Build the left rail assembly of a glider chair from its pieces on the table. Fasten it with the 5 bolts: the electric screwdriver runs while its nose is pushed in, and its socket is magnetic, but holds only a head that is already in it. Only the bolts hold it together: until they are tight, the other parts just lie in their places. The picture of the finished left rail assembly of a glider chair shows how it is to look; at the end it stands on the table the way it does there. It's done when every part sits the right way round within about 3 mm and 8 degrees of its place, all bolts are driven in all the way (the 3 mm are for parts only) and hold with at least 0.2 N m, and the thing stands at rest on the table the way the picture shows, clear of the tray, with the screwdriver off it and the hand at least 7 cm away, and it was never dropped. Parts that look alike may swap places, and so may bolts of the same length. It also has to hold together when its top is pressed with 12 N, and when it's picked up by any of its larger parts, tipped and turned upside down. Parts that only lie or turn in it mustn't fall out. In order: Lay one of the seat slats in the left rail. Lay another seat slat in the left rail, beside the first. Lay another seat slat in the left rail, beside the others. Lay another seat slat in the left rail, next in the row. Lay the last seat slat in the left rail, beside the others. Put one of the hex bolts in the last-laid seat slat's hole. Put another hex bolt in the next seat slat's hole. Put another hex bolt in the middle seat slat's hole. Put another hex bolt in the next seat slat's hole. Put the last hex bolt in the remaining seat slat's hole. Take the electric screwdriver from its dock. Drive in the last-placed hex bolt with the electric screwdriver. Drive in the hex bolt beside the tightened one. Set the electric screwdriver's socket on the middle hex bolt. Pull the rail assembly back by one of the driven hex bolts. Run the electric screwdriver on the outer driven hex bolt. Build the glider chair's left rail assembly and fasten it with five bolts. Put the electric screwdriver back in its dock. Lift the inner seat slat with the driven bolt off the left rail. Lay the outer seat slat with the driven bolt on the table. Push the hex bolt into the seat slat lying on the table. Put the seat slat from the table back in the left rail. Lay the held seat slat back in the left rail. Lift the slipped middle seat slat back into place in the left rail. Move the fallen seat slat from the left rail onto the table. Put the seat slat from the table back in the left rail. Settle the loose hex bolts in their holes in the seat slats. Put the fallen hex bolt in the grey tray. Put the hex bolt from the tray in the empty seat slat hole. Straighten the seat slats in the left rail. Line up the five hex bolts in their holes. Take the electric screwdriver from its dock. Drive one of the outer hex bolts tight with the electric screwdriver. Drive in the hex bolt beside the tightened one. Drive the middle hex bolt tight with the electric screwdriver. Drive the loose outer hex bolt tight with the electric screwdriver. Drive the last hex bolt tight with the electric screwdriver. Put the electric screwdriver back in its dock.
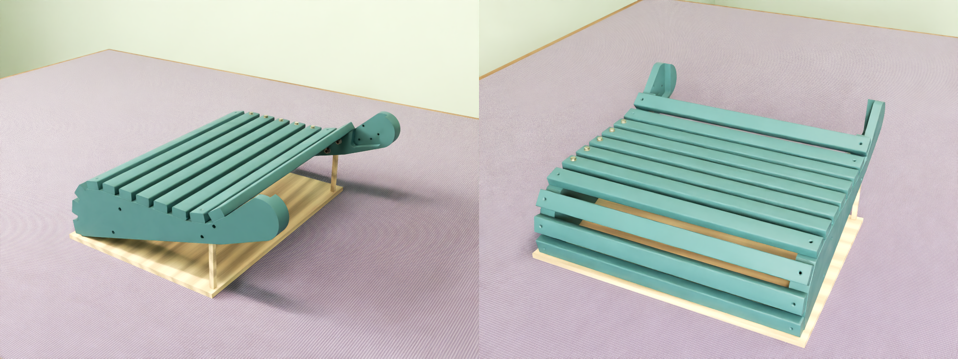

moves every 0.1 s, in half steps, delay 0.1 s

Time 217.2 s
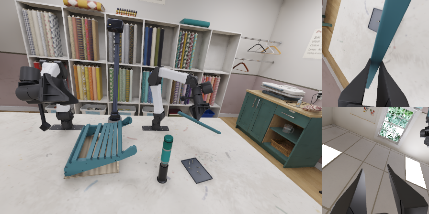C522 R423548376597478492518546587044 L553585433519574436467566567018

R542514519554484501500 L384424453456532514500
R547514524560482503500 L364414454452540515500
R550514529563480504500 L345408459449544516500
R553514532567480505500 L333406465447548518500
R552514536571480506500 L326410474449550518500
